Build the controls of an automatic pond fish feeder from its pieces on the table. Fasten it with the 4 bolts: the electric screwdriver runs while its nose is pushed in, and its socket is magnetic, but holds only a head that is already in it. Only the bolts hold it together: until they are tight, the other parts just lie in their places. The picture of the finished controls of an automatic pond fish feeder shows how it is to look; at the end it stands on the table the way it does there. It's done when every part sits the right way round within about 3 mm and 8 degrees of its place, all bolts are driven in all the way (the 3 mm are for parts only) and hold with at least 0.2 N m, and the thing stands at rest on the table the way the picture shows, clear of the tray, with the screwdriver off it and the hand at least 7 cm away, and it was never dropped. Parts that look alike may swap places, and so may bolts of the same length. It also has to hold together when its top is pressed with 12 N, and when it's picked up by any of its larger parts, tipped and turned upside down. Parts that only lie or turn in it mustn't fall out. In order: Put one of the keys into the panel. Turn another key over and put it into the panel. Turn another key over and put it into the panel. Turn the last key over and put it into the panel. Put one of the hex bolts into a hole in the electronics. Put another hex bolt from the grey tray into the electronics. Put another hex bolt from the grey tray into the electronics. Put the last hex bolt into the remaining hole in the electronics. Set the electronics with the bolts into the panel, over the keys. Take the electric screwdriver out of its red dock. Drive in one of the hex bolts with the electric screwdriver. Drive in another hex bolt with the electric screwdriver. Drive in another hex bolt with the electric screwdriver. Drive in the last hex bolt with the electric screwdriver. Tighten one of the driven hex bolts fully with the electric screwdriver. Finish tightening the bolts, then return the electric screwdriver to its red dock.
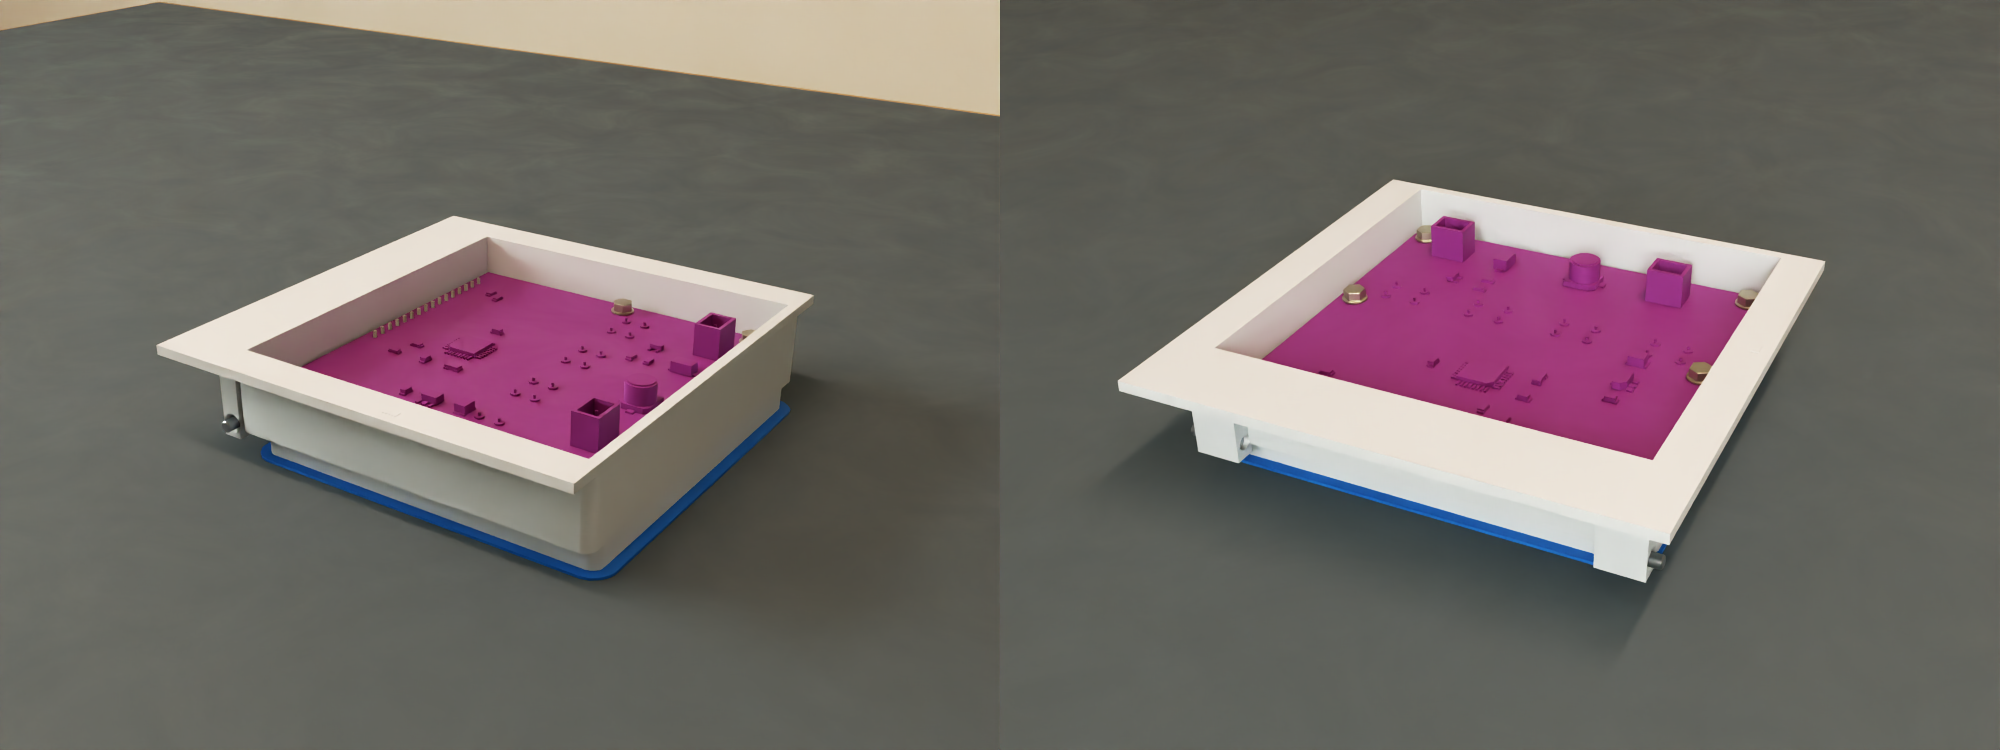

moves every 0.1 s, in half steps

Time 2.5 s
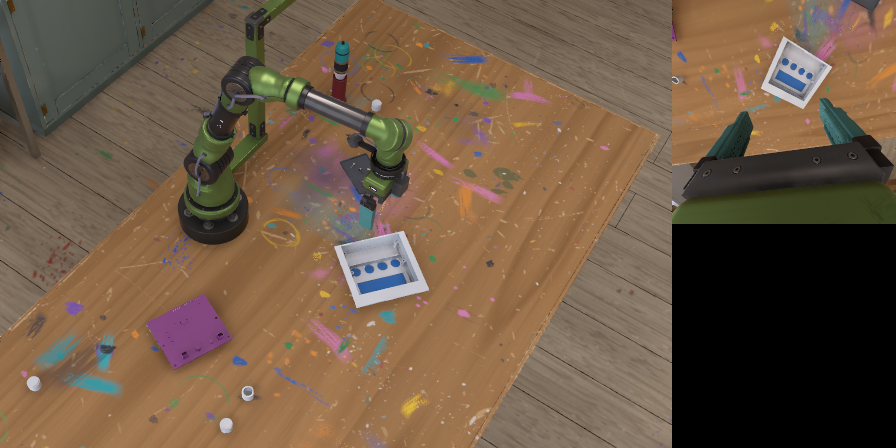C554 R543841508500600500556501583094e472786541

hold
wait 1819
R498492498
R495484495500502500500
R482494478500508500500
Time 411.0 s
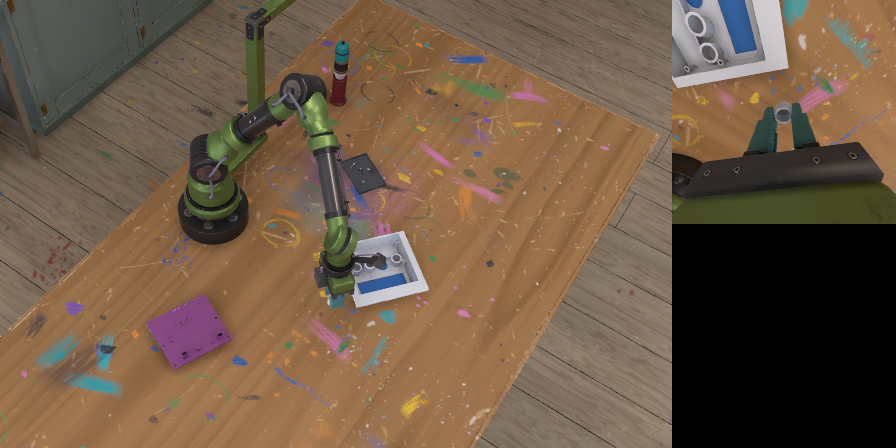C554 R524894487500600500532500405024e501801552

R563502573500502500500
R564498569
R564500569
R562502569502502500500
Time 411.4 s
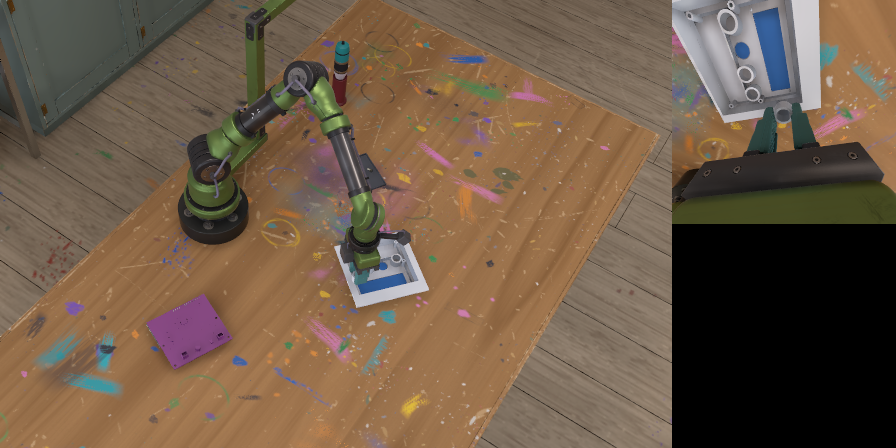C554 R538895503500600500531500405024e502803563

R557508566
R552514559e501506516
R545526551e500498500
R535534539500502498500e504500491
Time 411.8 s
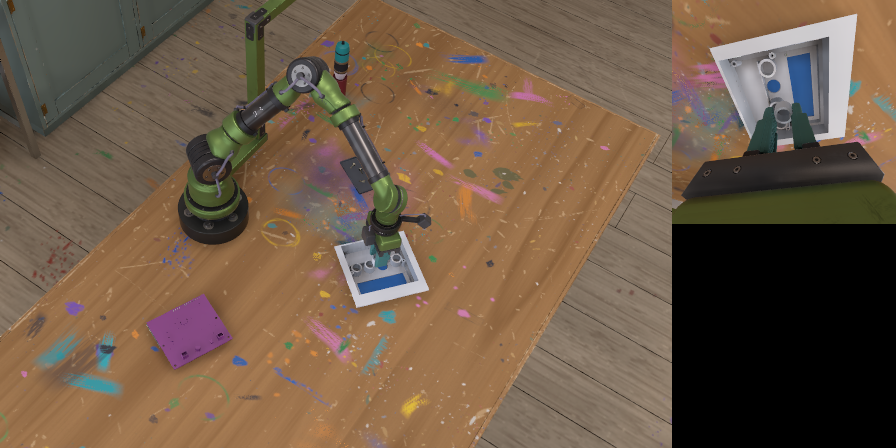C554 R549898516499600501530501405024e503805567

R520532522
R507524507e506504491
R502514502
hold
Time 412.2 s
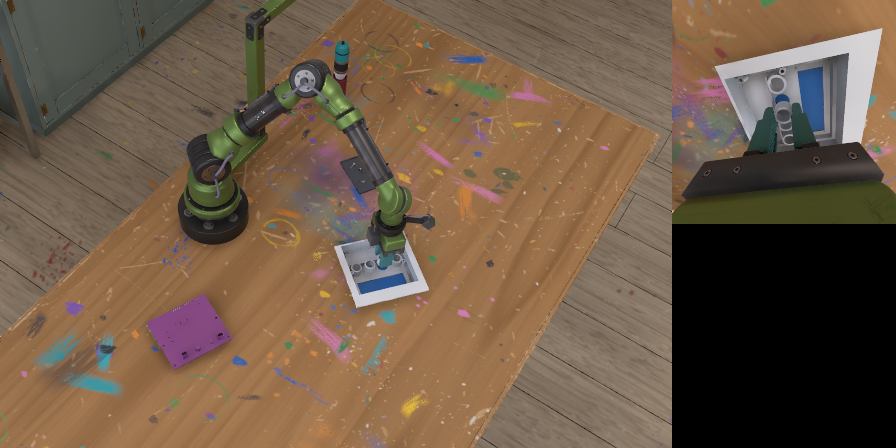C554 R552903519500600501529501404024e504806565

hold
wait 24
R500502500
R502512502
R503520505
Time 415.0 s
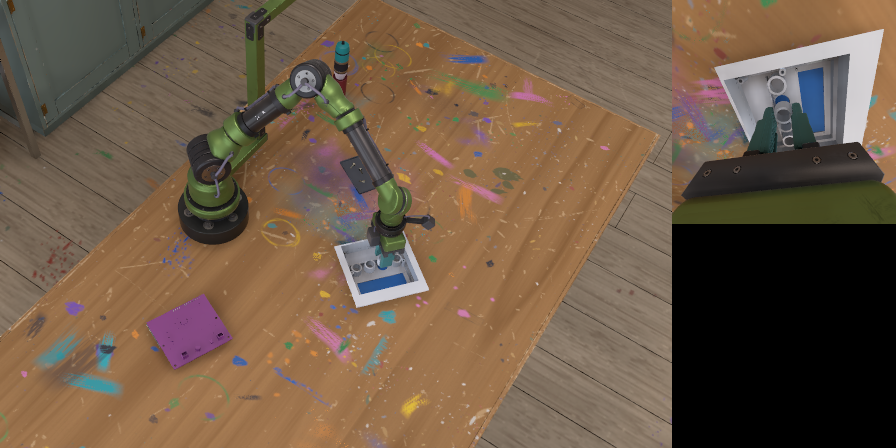C554 R552904519500600501529501404024e505806566

R504520503
R502518502
R502512502
hold
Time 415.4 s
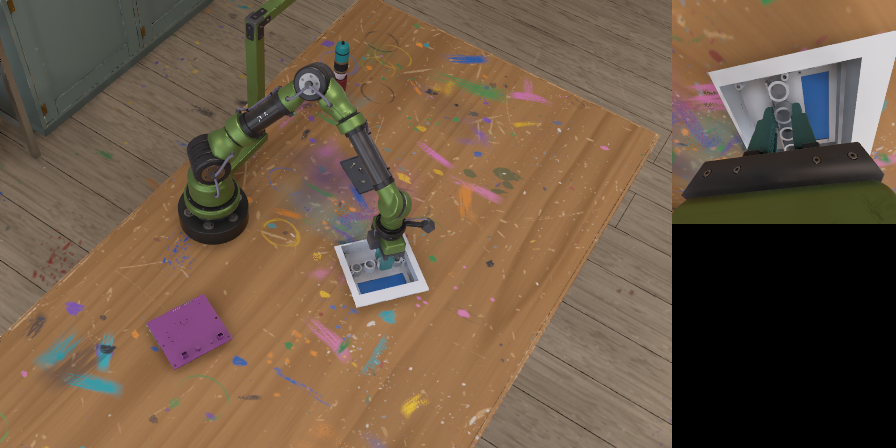C554 R552908520500600501529501404024e506808566

R502502500
hold
hold
hold
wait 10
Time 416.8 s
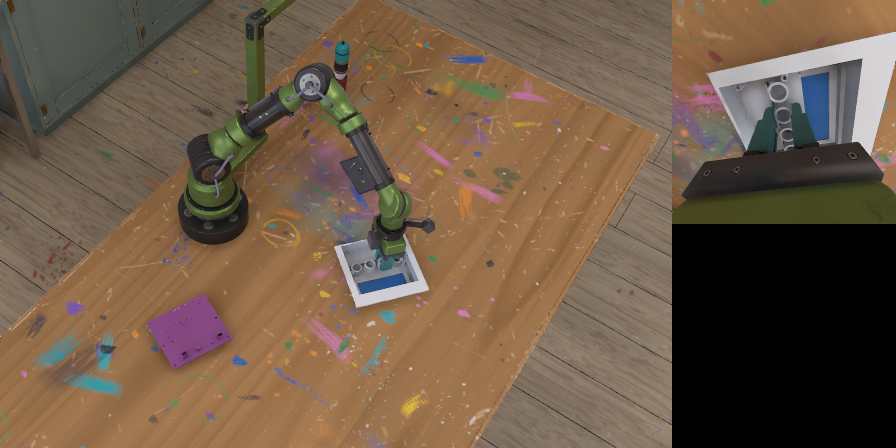C554 R552908520500600501529501404024e507808566

hold
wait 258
R502502500500500500514
R502502500500500500508
hold
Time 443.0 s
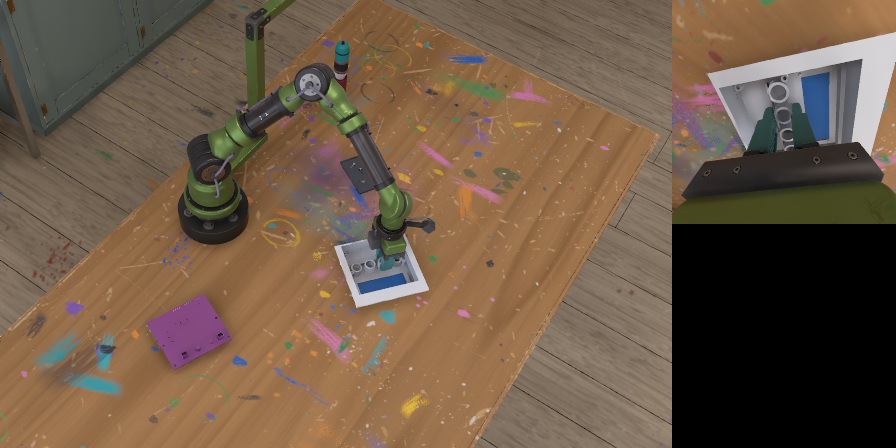C554 R553908520500600501529501404031e507808566

hold
hold
hold
R500494500
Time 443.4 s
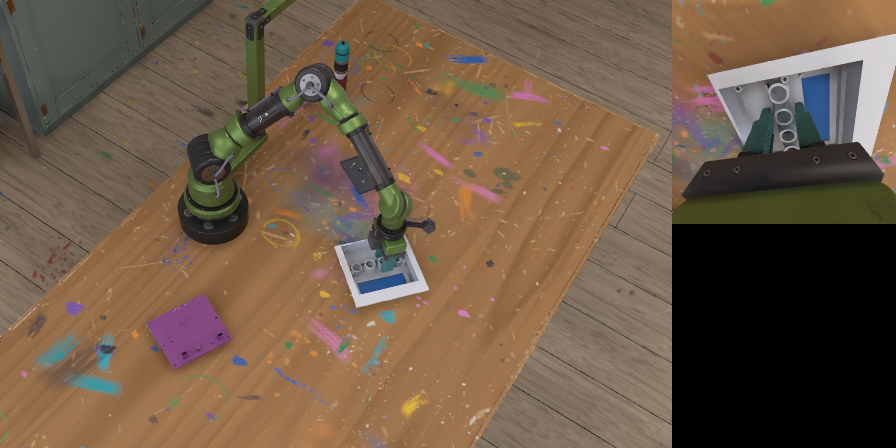C554 R553909520500600501529501404032e507809566

R500482502
R498468510499502504500
R495460527498508510500e481482515
R491460549497512518486e477480516
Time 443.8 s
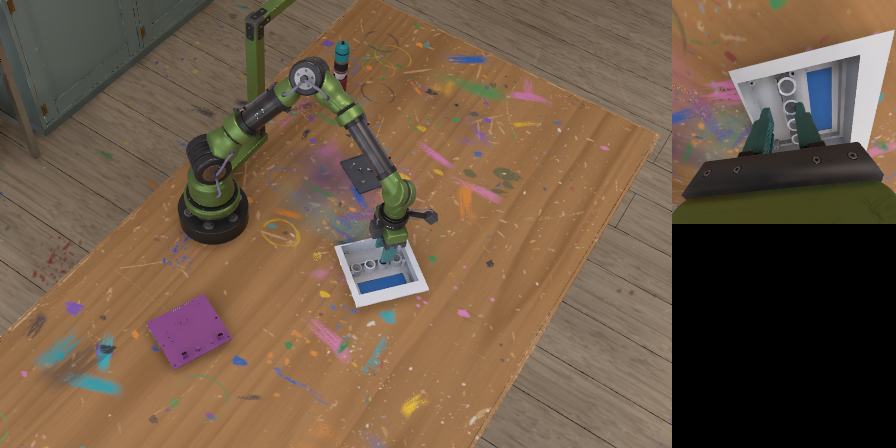C554 R552901524495600500525501403032e504806567

R486472571495518526500e481486517
R483484586494522531500e491496515
R480494592494522533500e500502508
R480498596498524534500e508508502
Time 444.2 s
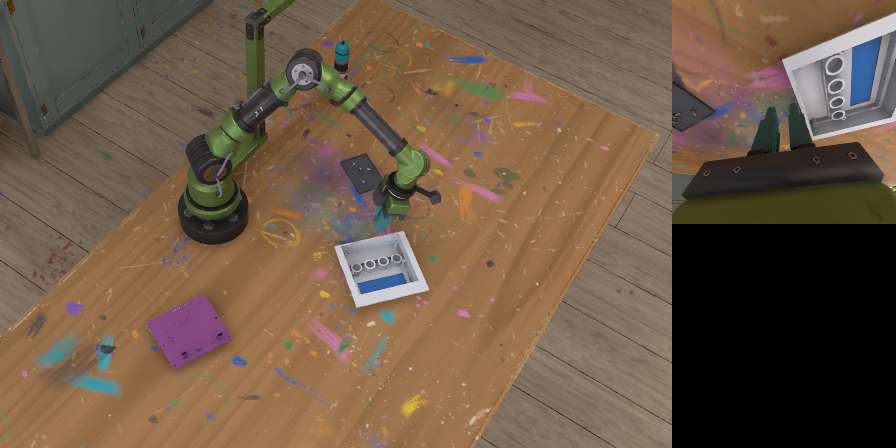C554 R548898543472596497510500400018e501804570

R479498600499526535500e517516497
R480498602499524536500e523522498
R481500600501524537500e527528497
R479504598503524535500
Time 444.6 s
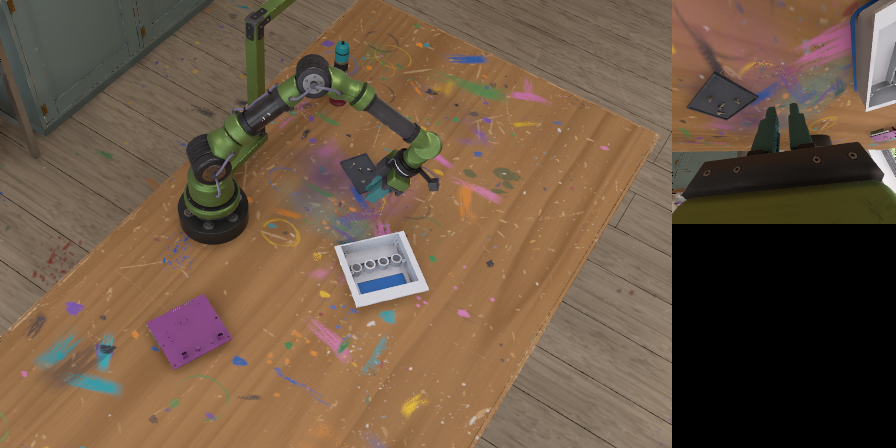C554 R544898564448585505491500400018e506809570

R481508590506524532500
R482514582507522530500
R484524570505520525500
R490530553504514519500
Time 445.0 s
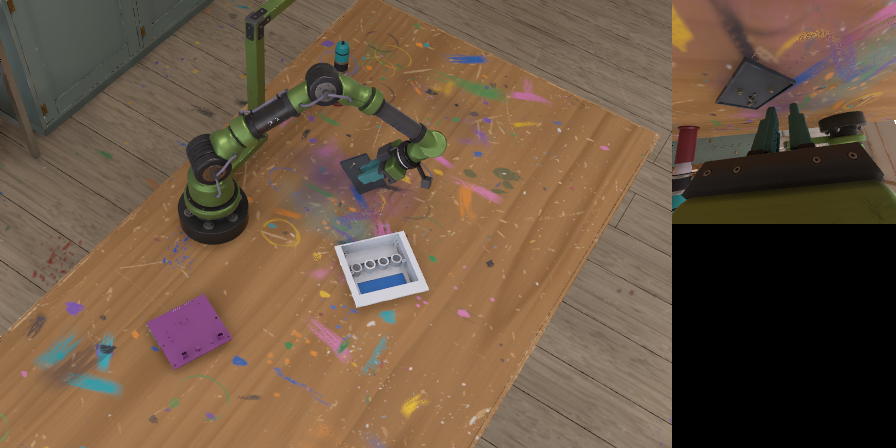C554 R540902581433573516475499403018e511818574

R497530528
R502524509502502502500
hold
hold
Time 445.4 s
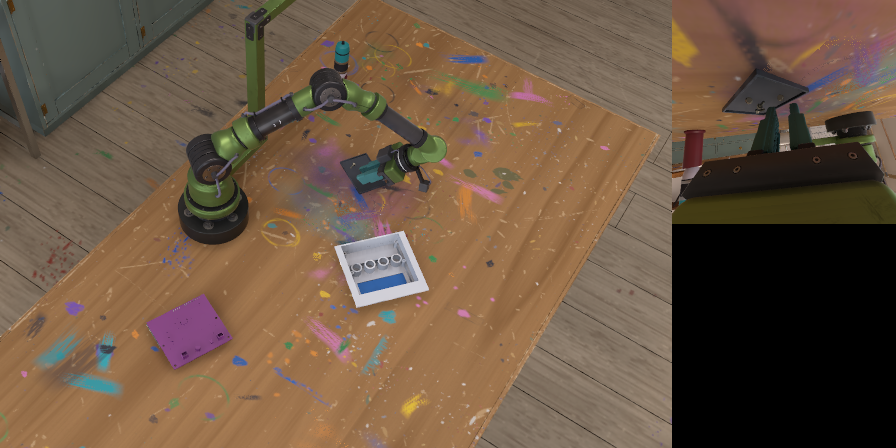C554 R540906583432571518474500403018e514823575

hold
hold
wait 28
R500506500
R500516500
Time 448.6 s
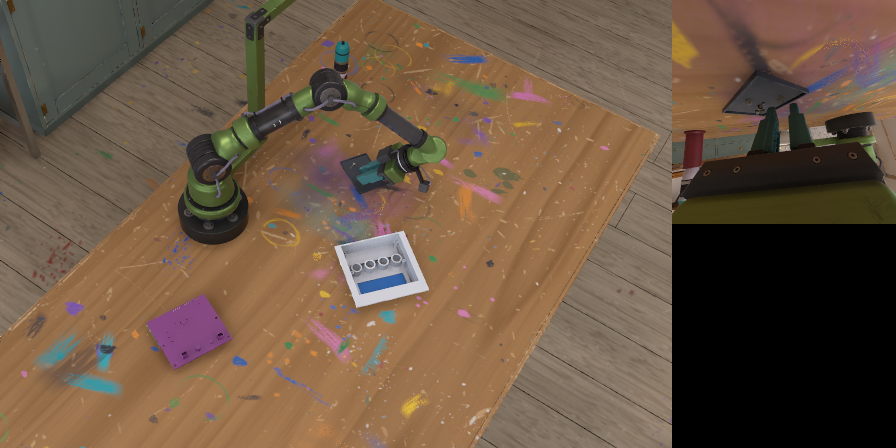C554 R540907583432571518474500403018e514823575

R500518502
R500514502
R500508502
R500504502
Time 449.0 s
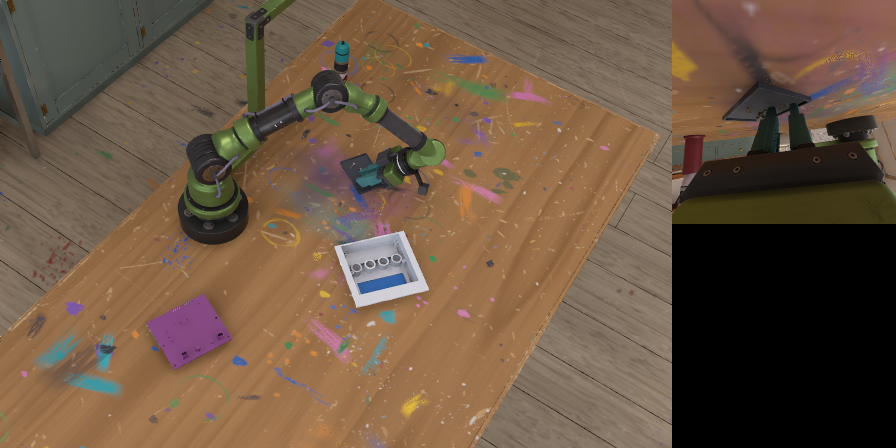C554 R540910584432571518474500403018e515824575

R500502502
R500502502
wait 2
R500500500500500500489
hold
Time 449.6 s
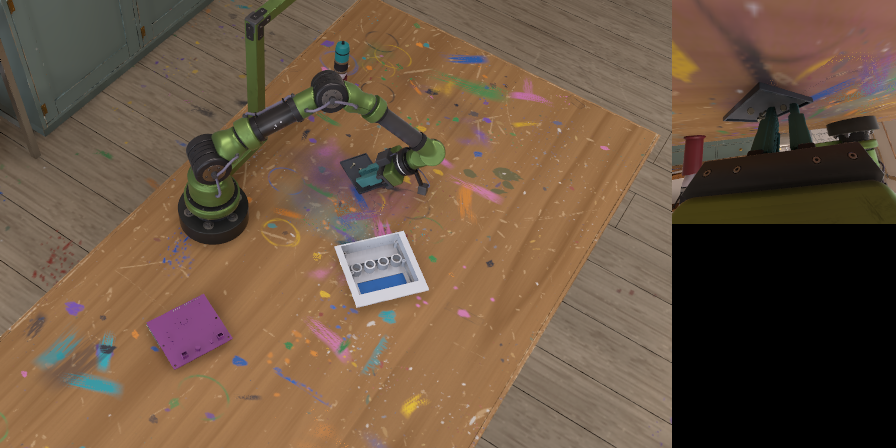C554 R540910584432571518474500403018e515825575

hold
hold
hold
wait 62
R500492498
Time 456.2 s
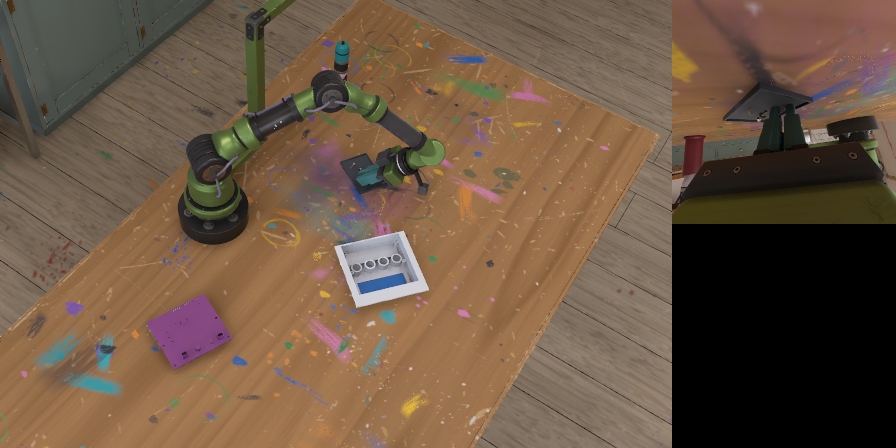C554 R540910584432571518474500403009e515825575

R500478498
R500458488500500498500
R501440472499498496500
R502442447498494491500
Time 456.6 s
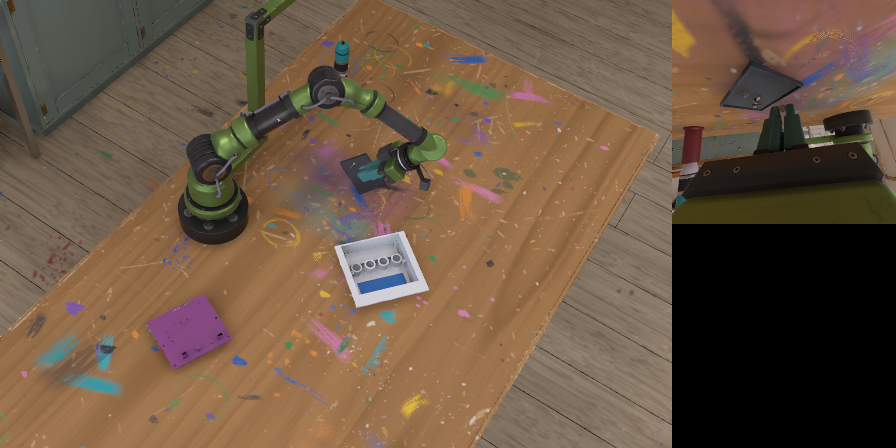C554 R540901581433572518474500403009e512819574

R505456422496490487500e480456466
R504472405495488483500
R503484401495486483500
R499494398495486483500
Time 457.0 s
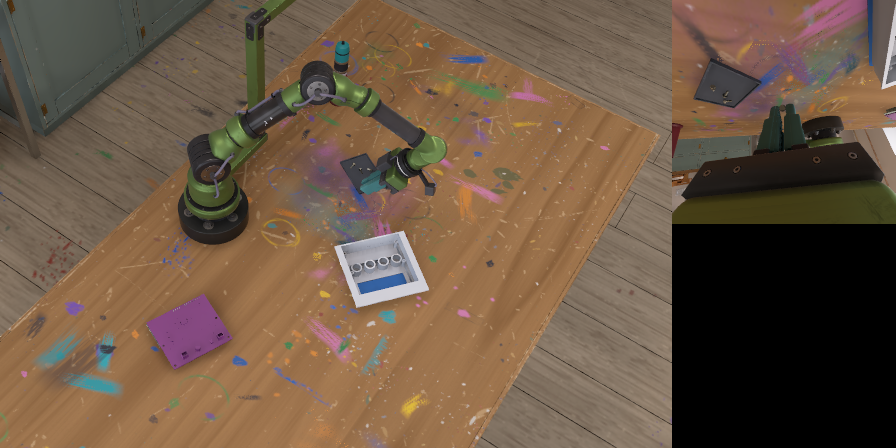C554 R541894562441580510483500402009e508810567

R496500393496486481500
R492500393497486481500
R492498395497486481500
R488500394498486479500
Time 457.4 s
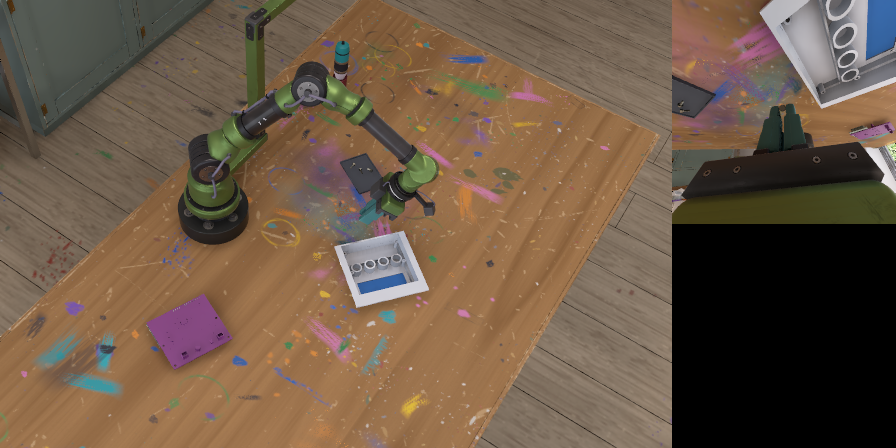C554 R539894539452588503493500400009e504804560

R482500395498486479500
R475502397498486479500
R470504401498486479500
R464504403498486479500
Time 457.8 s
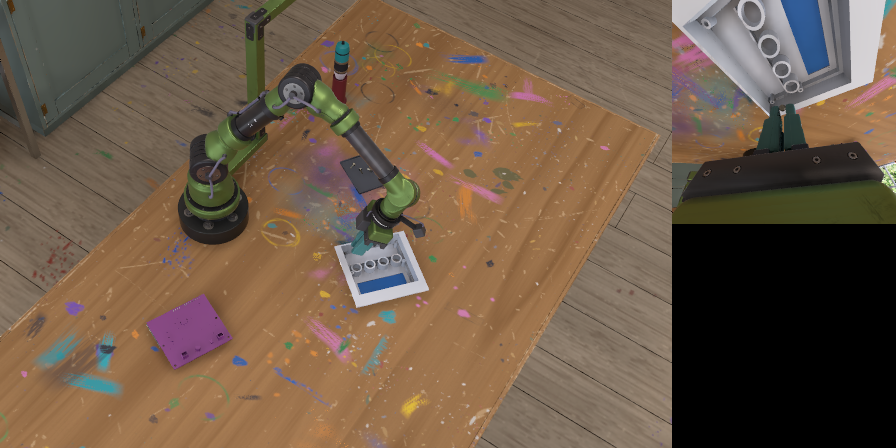C554 R534895516466594498503499400009e498799552

R455500404500486480500
R449496407502486480500
R442494409500486480500
R435496416500486480500
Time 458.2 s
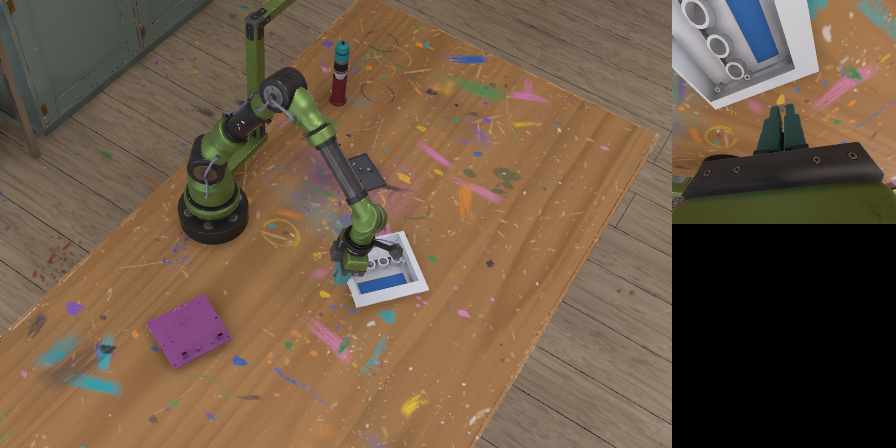C554 R523894496482598496514499401009e489793543

R428496421501488482500
R422498428503488482500
R419500434504486480500
R416502439502486480500
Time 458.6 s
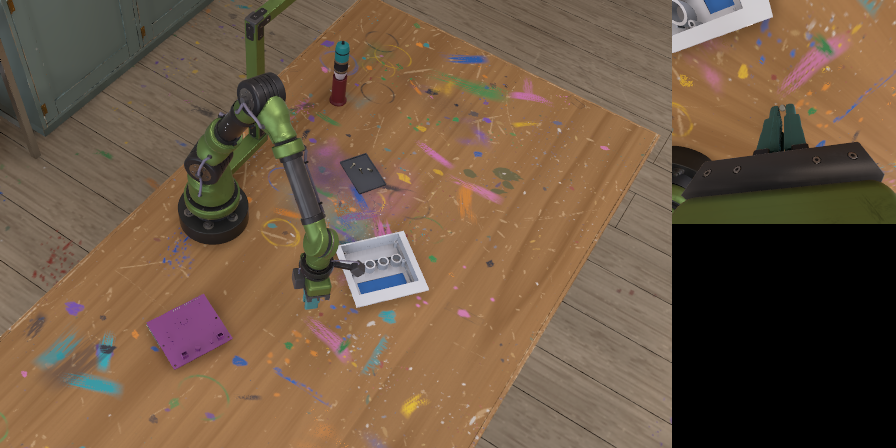C554 R507894480496600498523498403009e479789535

R417502445504486480500
R413498453505486483500
R408494458503486482500
R405494463504486480500
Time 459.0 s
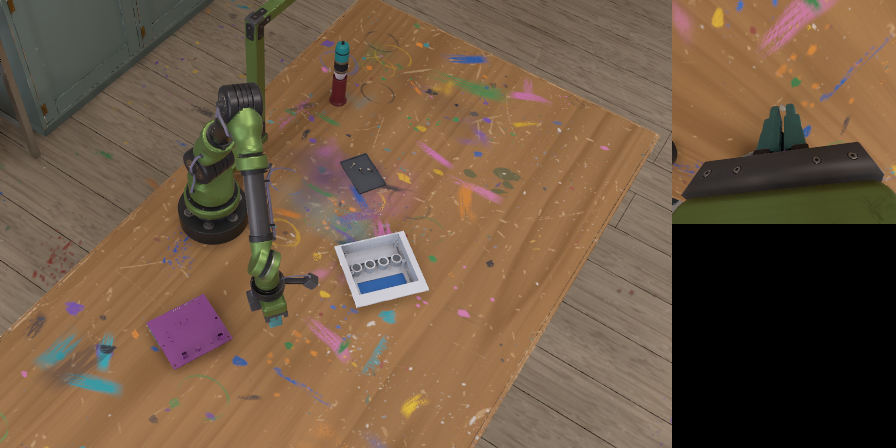C554 R488894469511599501533498405009e469788528

R402498469506484481500
R401504473507484483500
R401504475507486483500
R400504481507486483500
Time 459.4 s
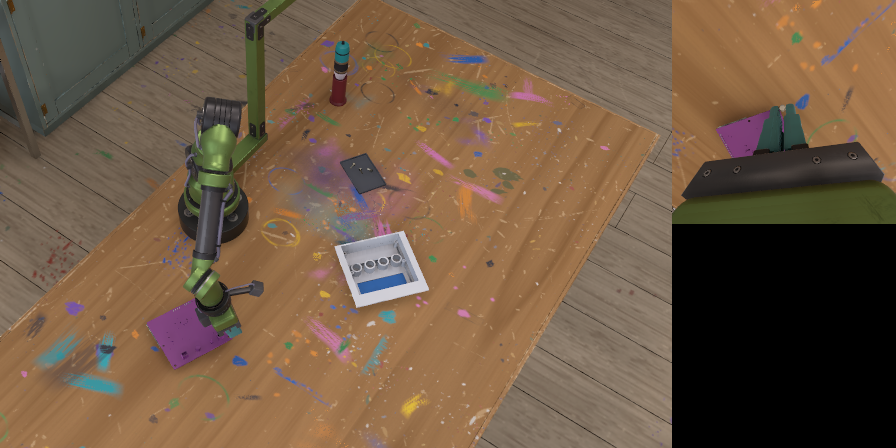C554 R469894464523597507541497409009e461790518

R396504488507486483500
R398506491507486483500
R402508491507486485500
R410514493507488487500
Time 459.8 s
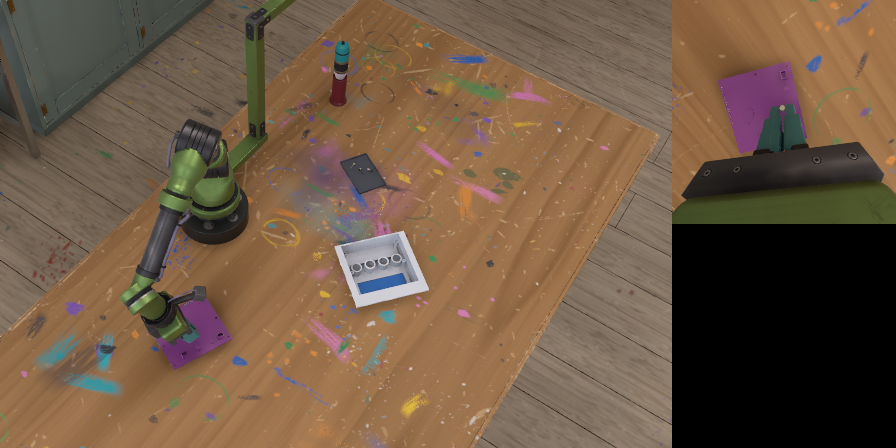C554 R444895460535592517551496414009e451796507

R420522495509490487500e466546445
R438530496506492491500e484548446
R458538496503494494500e495544454
R478536496
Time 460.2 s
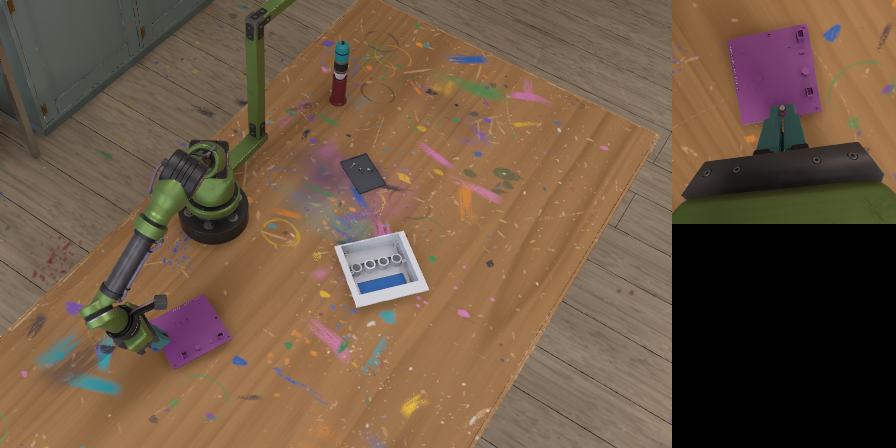C554 R430901459541588523555496417009e446806496

R493526497e506522479
R498514498
R500508500
R498504500
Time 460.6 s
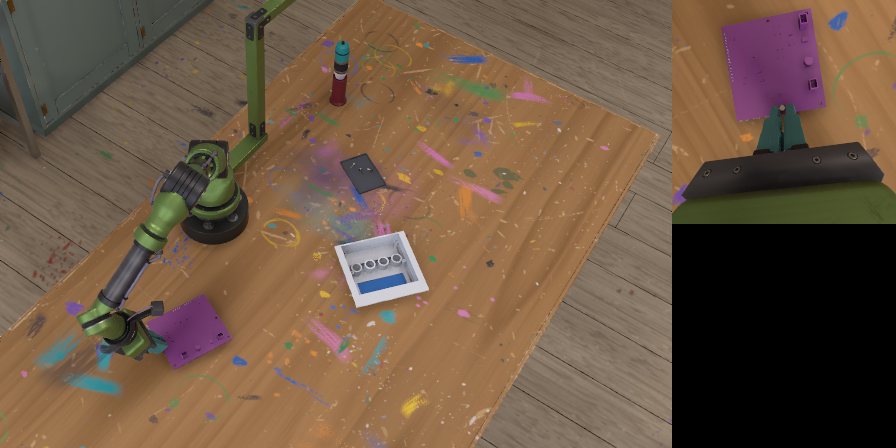C554 R429905459541588524556496417009e447809493

R500504500
R500502500
hold
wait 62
R500500500502500498500
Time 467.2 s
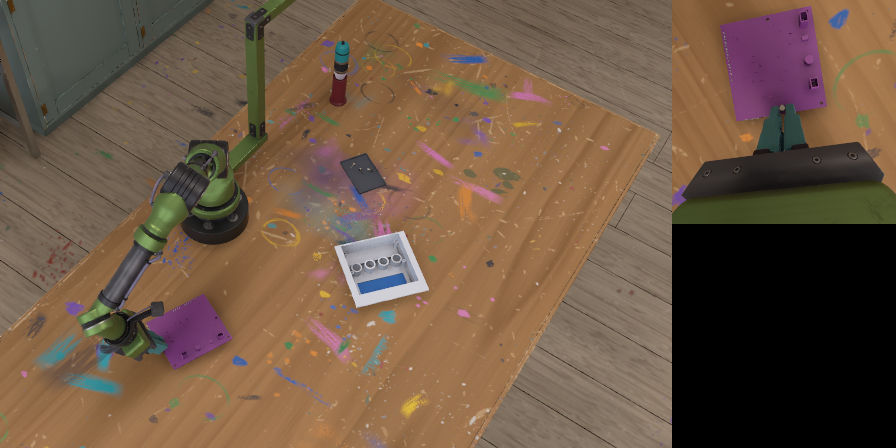C554 R429906459541588524556496417009e447809493

R498502502510500500500e507520483
R498506502520500500500
R498504500516500499500e506530477
R498502500
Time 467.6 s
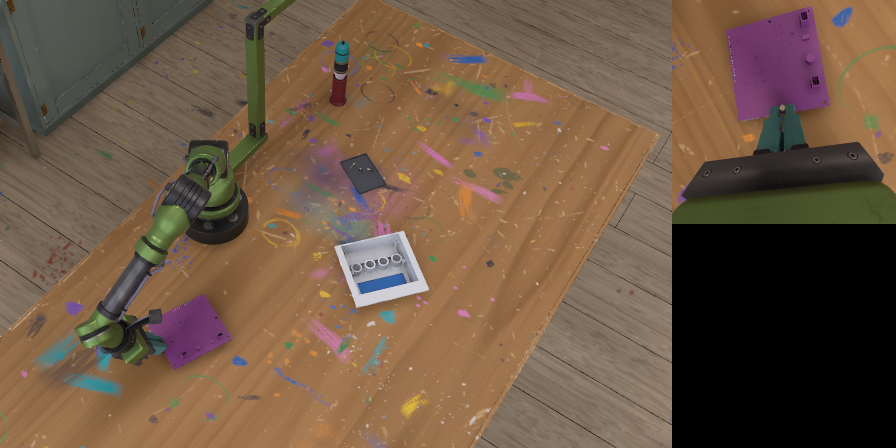C554 R429906459541585533556505417009e448814489

R500502498498500498500
R500504498494500497500
R500502500491500494500
R500502500491500494500e502496502
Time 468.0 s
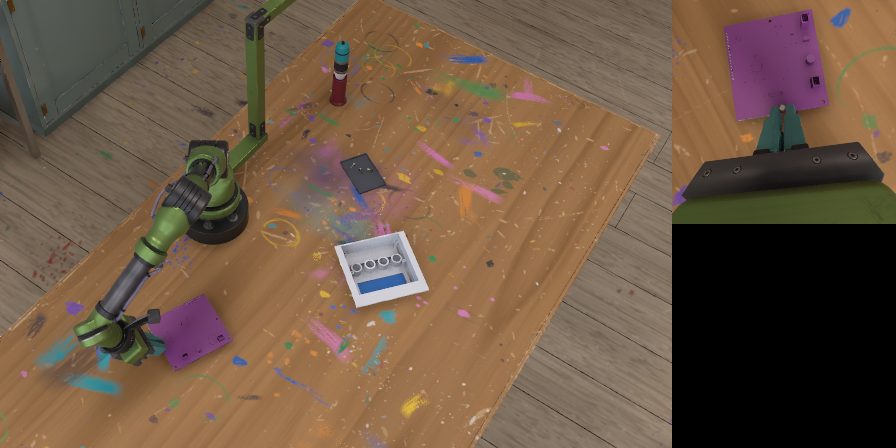C554 R429907459543585531556502417009e447814489

R500500498495500495500
R502500500503498496500e503512493
R500500502506500499500
R500500502508500502500
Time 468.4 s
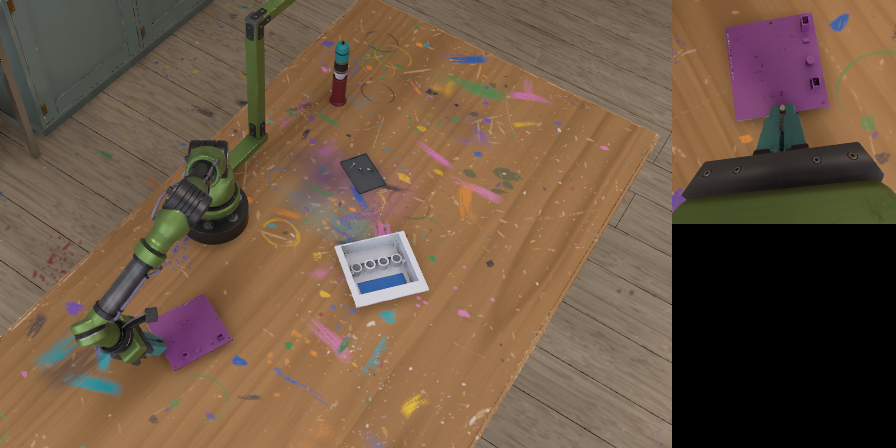C554 R429907459546584530556499417009e448816488

R500500502506500503500
R500500500503500507500
R500500498500500508500
R500502498497500507500
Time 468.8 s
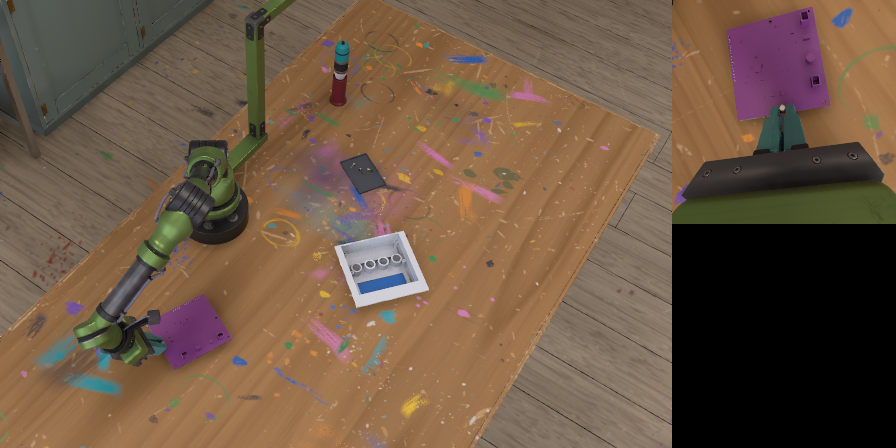C554 R429907459542585532556504417009e449816488

R498502498493500505500
R498500500494500501500
R498500500494500499500
R498500500495500495500
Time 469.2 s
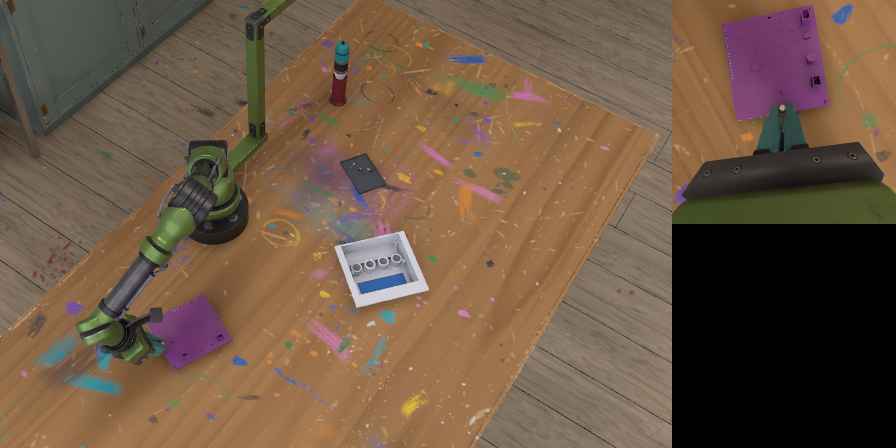C554 R429907459541587528556501417009e450814489

R500498500495500493500
R502498500499500494500
R502500500504500499500
R500500500509500504500
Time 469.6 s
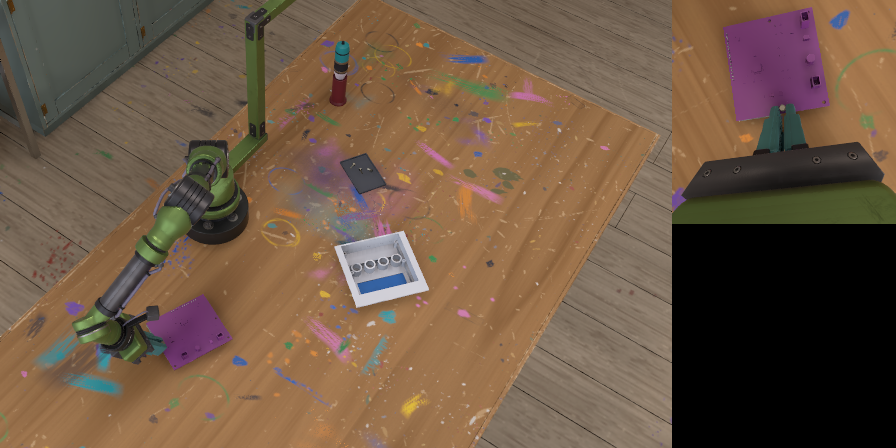C554 R429907459544585528556499417009e449815489

R500500502509500506500
R500502502507500503500
hold
R500500502502500500500
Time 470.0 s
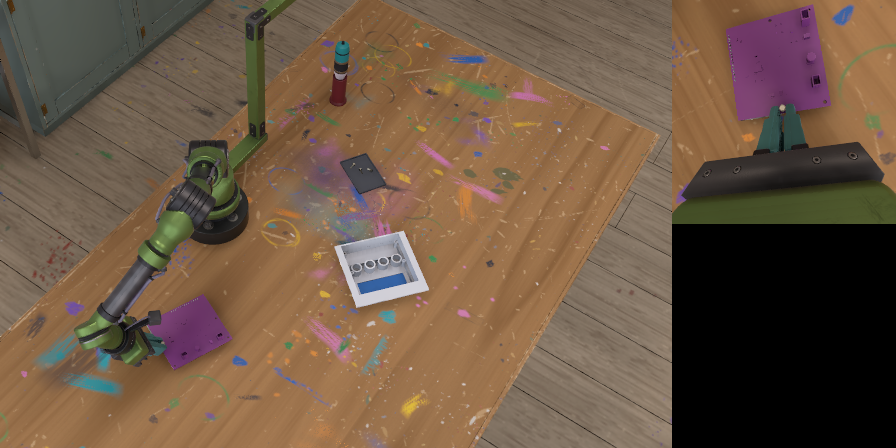C554 R429907459542585533556505417009e450816488

hold
R500500500
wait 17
R500502500
R500504500500500500506
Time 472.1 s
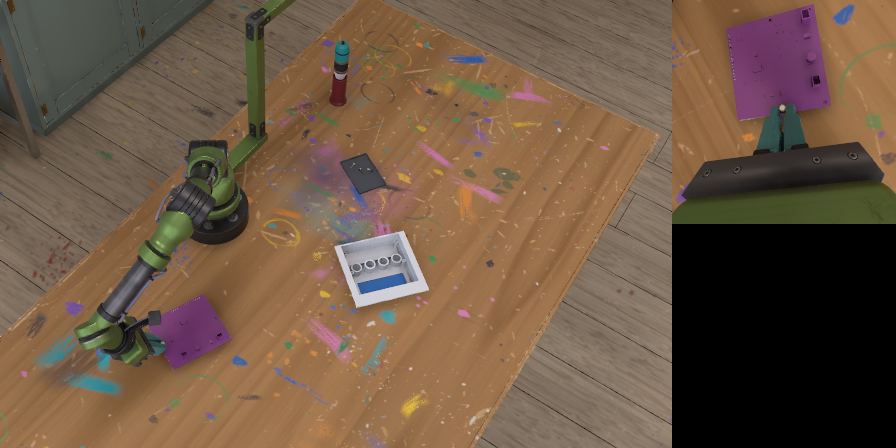C554 R428907459541585533556505417009e450816488

R502504500
hold
hold
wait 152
R500496500
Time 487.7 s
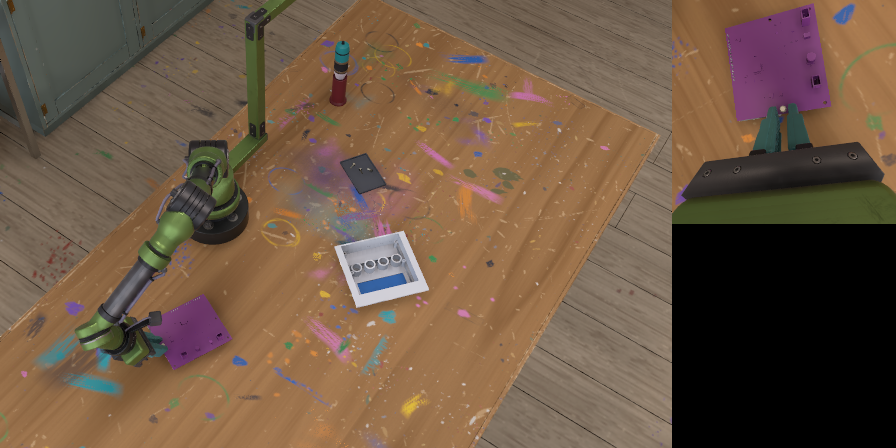C554 R429907459541585533556505417015e450816487

R500486500
R506474499500500502500
R532466502497498506500
R560464505494496509500
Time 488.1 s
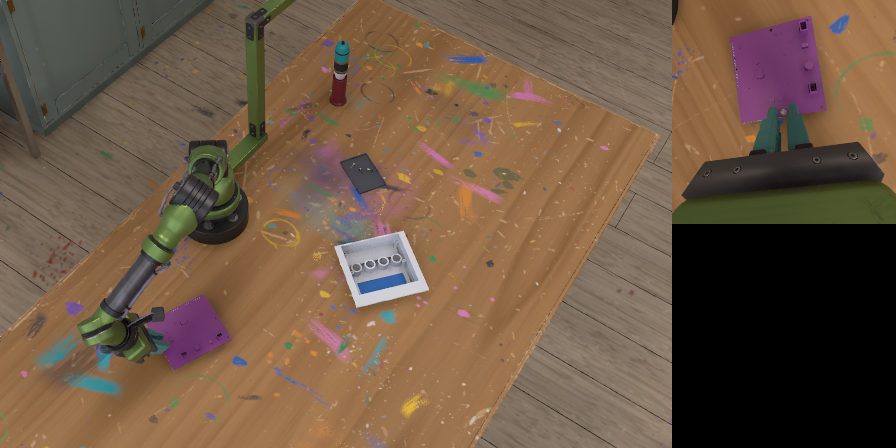C554 R432903459540586532556505417015e452812490

R578474507491496513500
R588484511489496514500e576462549
R595490514489496514500
R601494515489496514500
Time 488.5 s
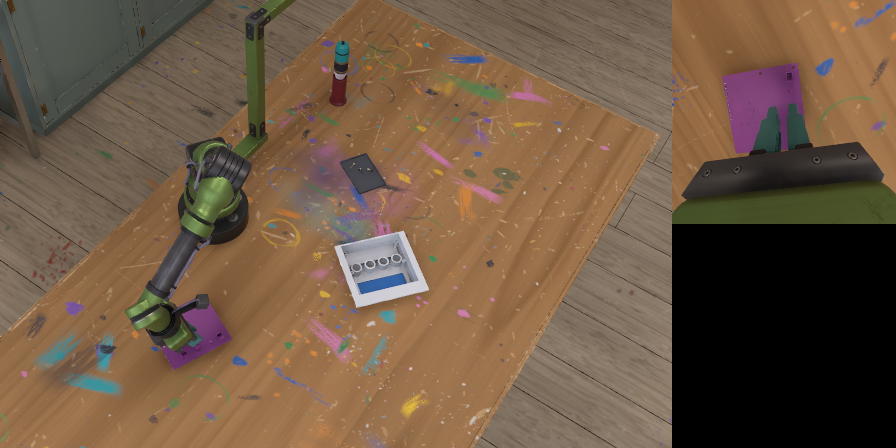C554 R450898462530592526558504419015e468803502

R603498516489494516500
R603502518489494516500
R602502522487496516500
R601500527487496516500
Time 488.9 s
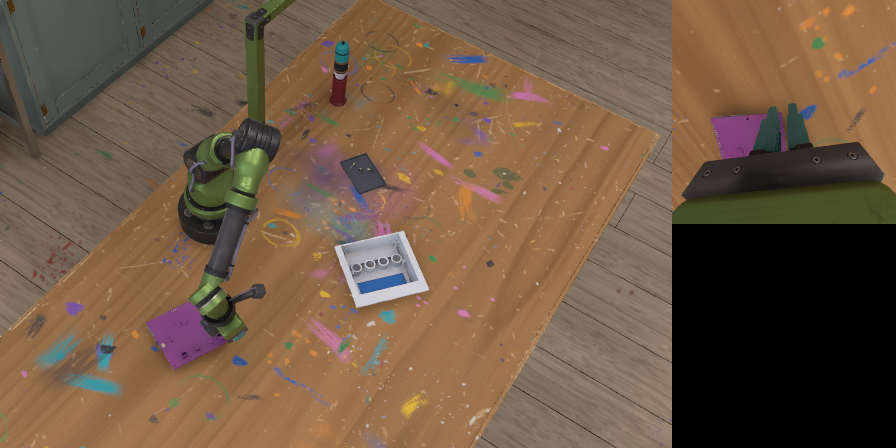C554 R470898465519596520560504420015e481798516

R599498533487494516500
R599498535487494516500
R600500542487494516500
R597502547487494516500
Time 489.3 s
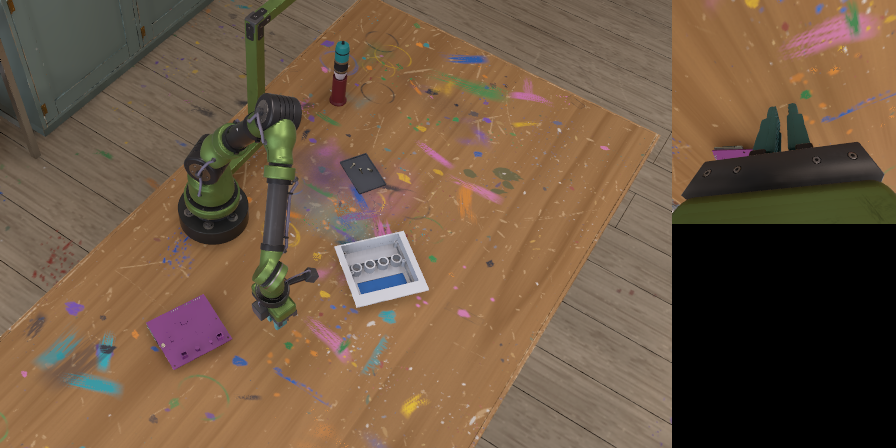C554 R494898474504600508564504423015e490796532

R591504554487496516500e542510577
R584504559487496516500
R579500566487494514500
R574498569485494513500
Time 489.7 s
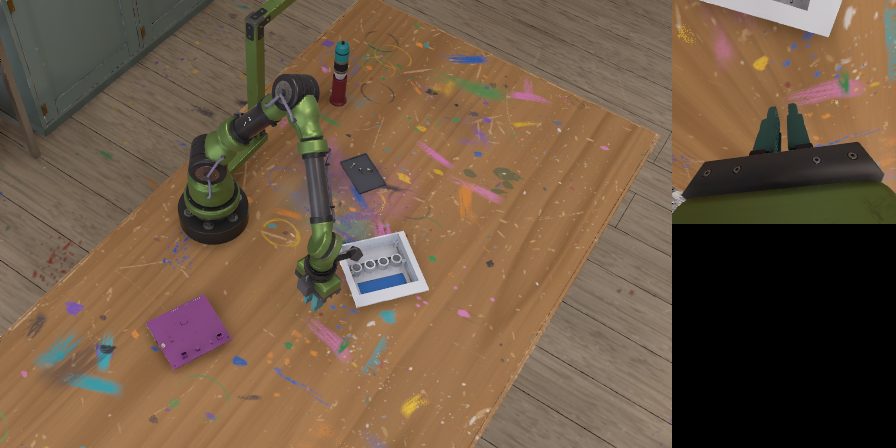C554 R513898486493600498566503425015e497798549

R567498574487494514500
R564496581487496514500
R561496587487496516500e501512571
R556496590485494515500e490504553
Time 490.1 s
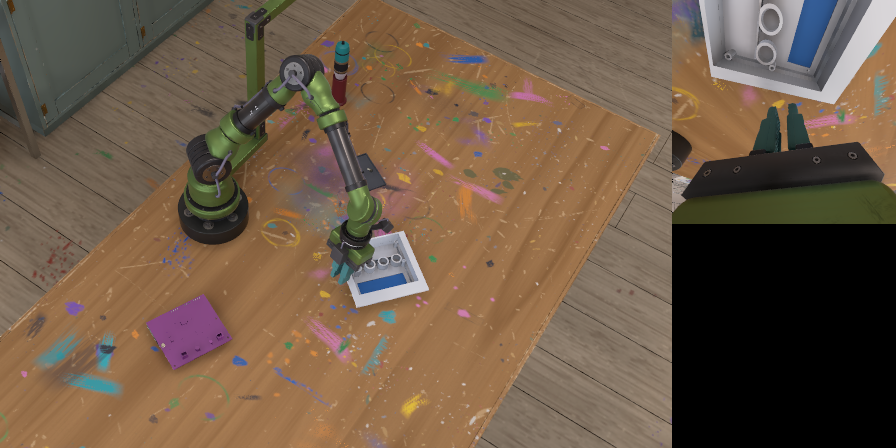C554 R525898501484598488568502427015e499801566

R547498597485494513500e484498540
R540498601485496513500e484498532
R533498602485496515500e486496518
R527498603485494515500e492496509
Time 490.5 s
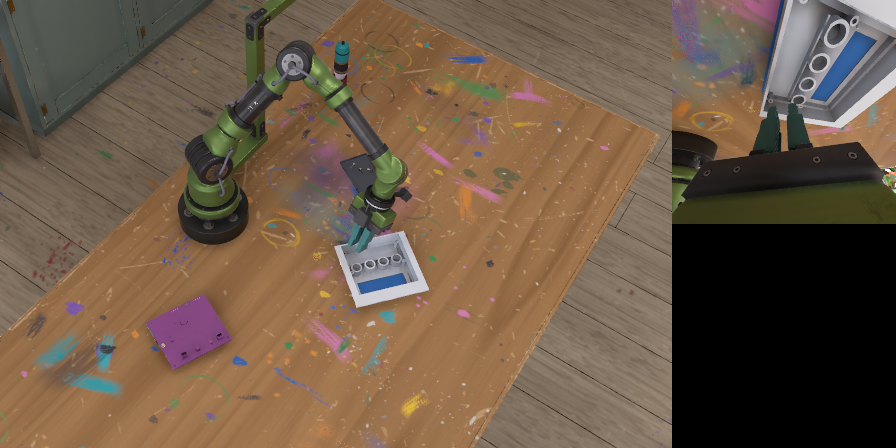C554 R536897525472592474572502430015e496801573

R519500603485494513500e497500507
R511504604485496513500e504508511
R502506604485496515500
R500506606485496515500
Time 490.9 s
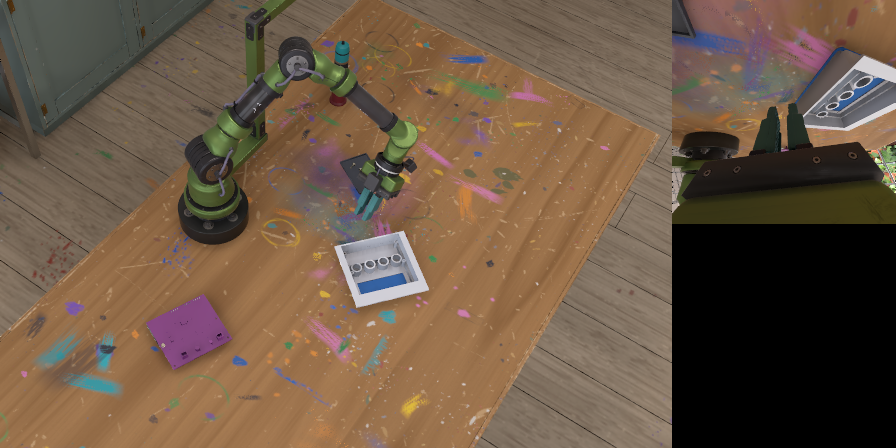C554 R539897548464585462574501433015e497803577

R498506607485494513500
R496504607485494513500
R490504604485496513500
R489504602486496511500e530540516
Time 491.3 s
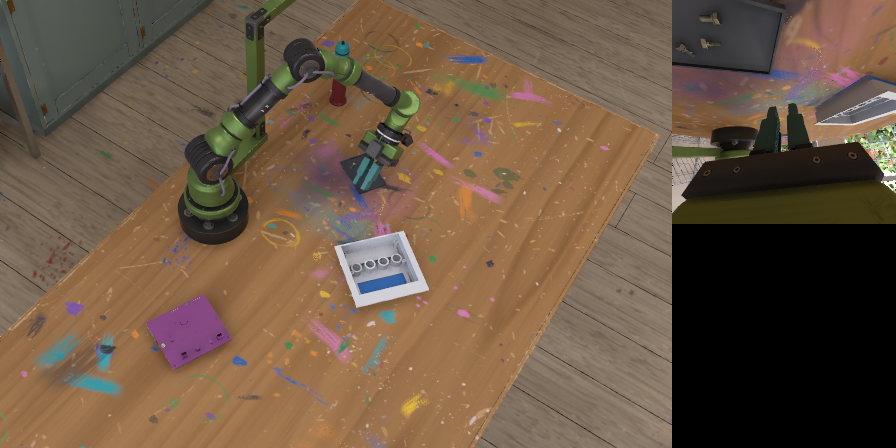C554 R538898571458576451577501436015e501809582

R485506597486496511500e529546518
R483510590486496511500e530552522
R483520580488496510500e528558524
R488528563490498508500e527558519
